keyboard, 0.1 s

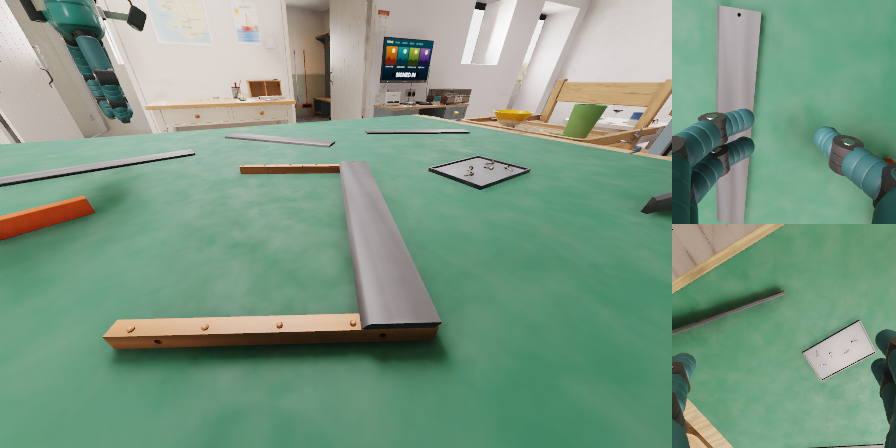R 378 -125 255, 0 100 0, -100 0 -1, 126, tips 0 -75 146, 12 74 147, -12 74 147. L -347 40 399, -1 100 2, 70 2 -71, 43, tips 0 31 145, 12 -29 147, -12 -30 147. Base. Camera 138, 0 54 84, 100 0 0

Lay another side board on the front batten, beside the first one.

L> a21 r1 w3 e1
